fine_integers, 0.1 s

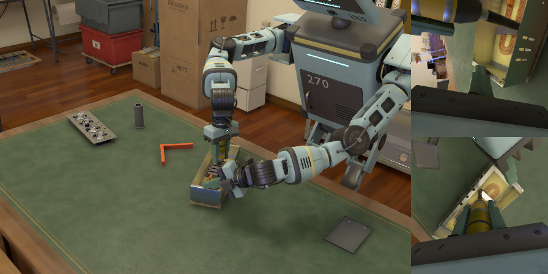R 607 -84 143, 1 2 -100, 100 -9 1, 32. L 689 -61 82, 31 -82 -48, -16 46 -88, 0. Base. Camera 1550 775 918, -62 -62 -48, -71 70 2
60723,-8400,14346,-23149,-21090,-406,3245,68864,-6118,8180,-4422,25178,-14826,0,0,0,0

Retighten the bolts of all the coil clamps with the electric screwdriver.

60802,-8463,14398,-23138,-21056,-323,36,68793,-6063,7202,-4499,25378,-14621,9,1,-16,-1
